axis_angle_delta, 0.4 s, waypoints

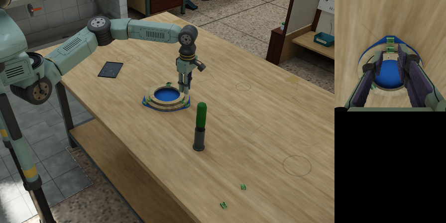R 808 -203 101, 0 0 -100, -96 -28 0, 27. Base. Camera -6 -1103 927, 48 62 -62, 79 -62 0

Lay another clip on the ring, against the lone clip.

position: 0.0 0.0 0.0
base: 0.0 -0.5 0.0
